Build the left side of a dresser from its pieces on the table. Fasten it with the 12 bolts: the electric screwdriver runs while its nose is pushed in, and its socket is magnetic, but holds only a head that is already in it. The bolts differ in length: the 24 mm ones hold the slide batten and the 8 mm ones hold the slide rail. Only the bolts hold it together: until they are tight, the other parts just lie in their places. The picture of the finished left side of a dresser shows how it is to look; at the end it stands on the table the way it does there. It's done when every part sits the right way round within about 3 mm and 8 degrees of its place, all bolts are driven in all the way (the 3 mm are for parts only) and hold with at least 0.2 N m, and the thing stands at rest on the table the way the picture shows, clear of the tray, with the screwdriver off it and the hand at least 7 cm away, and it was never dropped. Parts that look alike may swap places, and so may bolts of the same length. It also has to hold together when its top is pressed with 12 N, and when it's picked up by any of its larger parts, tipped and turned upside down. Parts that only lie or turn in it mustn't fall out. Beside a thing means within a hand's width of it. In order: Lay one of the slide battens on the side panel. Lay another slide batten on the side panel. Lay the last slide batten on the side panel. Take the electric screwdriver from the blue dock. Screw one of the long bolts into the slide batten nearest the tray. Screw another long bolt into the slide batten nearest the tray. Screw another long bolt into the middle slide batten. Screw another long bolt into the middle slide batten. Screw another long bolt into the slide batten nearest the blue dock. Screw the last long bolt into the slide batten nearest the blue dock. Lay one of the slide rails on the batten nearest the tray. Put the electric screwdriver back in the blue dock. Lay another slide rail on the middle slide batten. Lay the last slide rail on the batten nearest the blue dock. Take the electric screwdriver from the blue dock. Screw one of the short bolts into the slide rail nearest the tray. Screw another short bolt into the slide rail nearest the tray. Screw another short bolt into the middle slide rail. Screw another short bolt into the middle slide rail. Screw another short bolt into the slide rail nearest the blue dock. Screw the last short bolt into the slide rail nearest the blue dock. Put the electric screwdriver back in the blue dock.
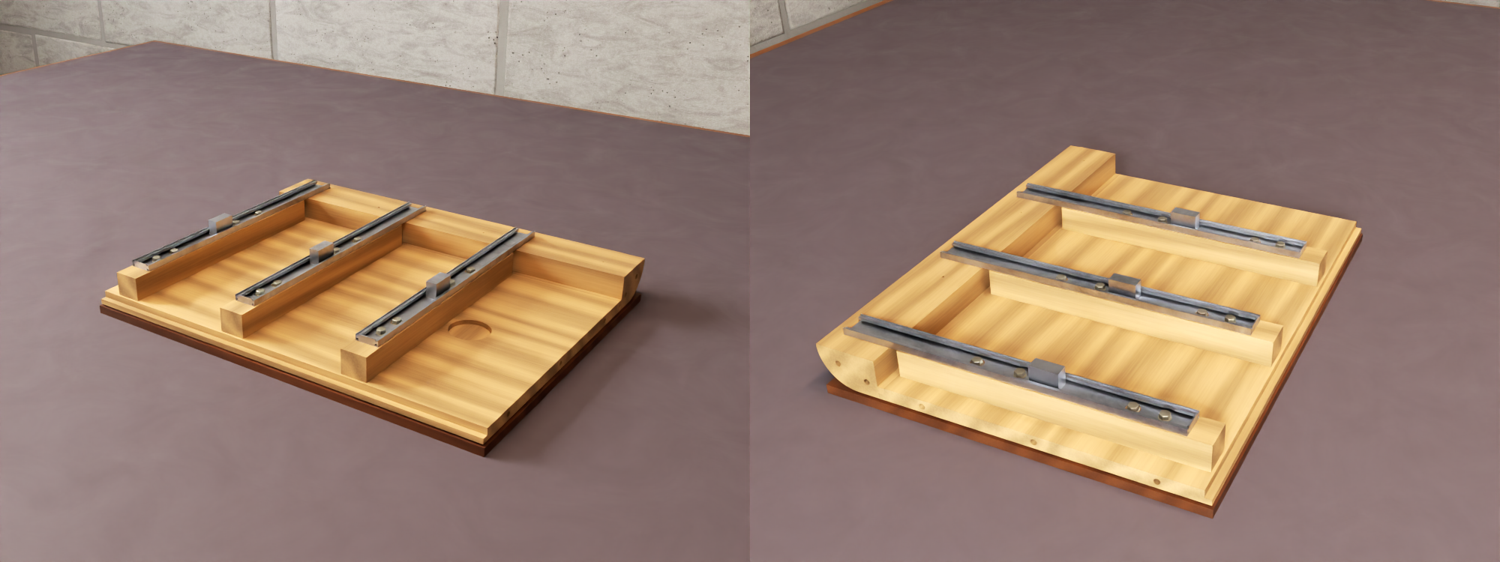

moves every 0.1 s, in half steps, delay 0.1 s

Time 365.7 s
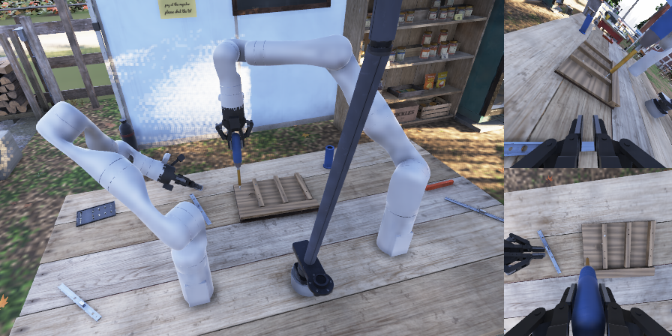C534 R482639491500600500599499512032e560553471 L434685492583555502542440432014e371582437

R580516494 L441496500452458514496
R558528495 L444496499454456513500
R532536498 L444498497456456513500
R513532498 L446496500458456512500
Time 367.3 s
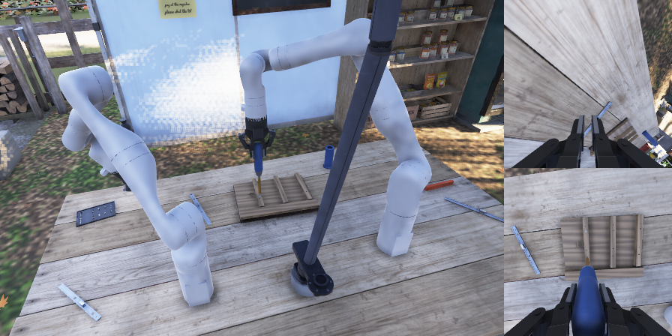C534 R497648490501600500599499512032e570547470 L385683491546586519528466590010e393561439

L442502498480440504500
L441500500482438505500
L440502498482438503500
L442502498485438502500
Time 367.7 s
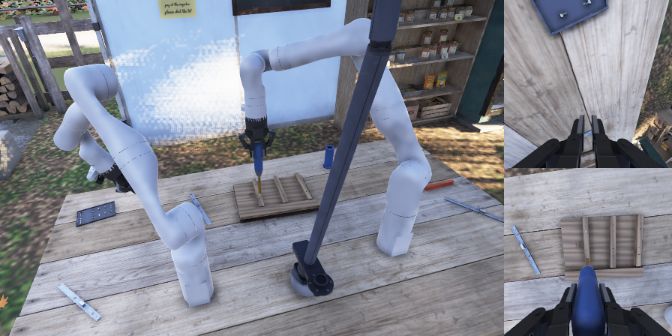C534 R497648490501600500599499512032e570547470 L372684491534591524485480597010e396560441

L440506496485436502500
L442506497487436500500
L444508499490436499500
L442508498492436498500
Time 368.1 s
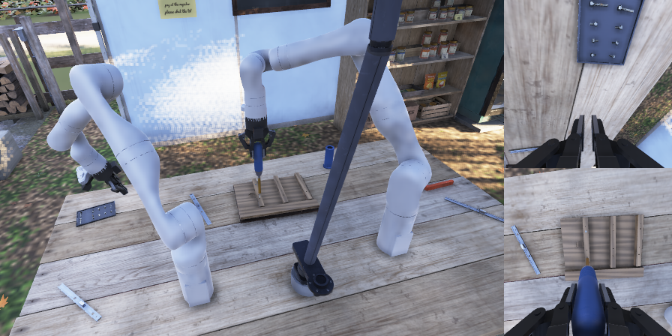C534 R497648490501600500599499512032e570547470 L358685490520594529436491576010e398561443

L443506501496438499500
L439506500498436499500
L442506498499436496500
L442506498502436494500
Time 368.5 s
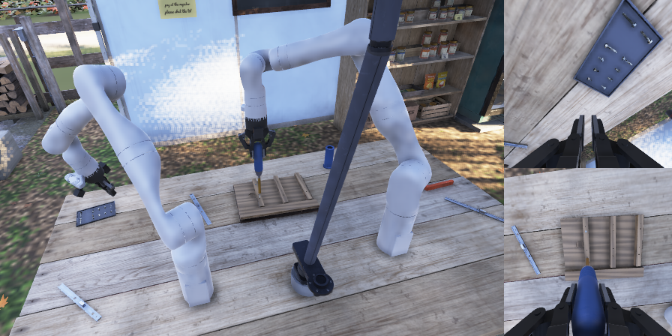C534 R497648490501600500599499512032e570547470 L347686490510594533410494544010e398562446

L440506498503436497500
L442506497503436497500
L444506499503436497500
L446508500503440497500
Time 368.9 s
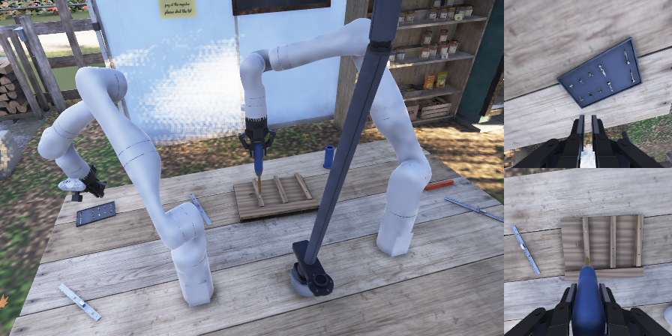C534 R497648490501600500599499512032e570547470 L334687490496593536400497497010e398565449

L450518499503446497500
L465534497503460499500
L482548498502478501500
L492554498502490501500
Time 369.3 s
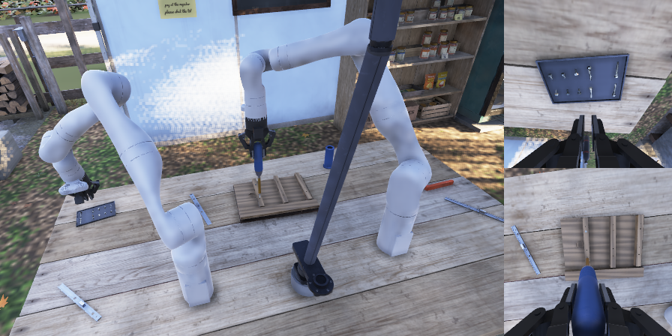C534 R497648490501600500599499512032e570547470 L325693490486593535407500462010e396570454

L496546499
L500534500
L502524501
L499516497
